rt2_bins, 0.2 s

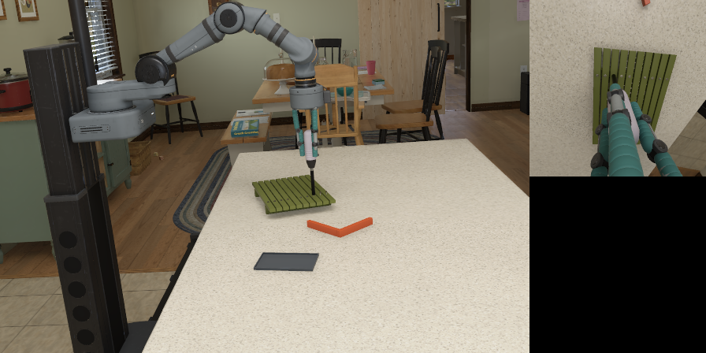R 672 -40 181, 0 0 -100, -45 -89 0, 33. Base. Camera 703 -1901 631, -9 96 -27, 99 7 -8

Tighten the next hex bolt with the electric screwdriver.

0 128 128 127 128 128 128 255 128 128 128
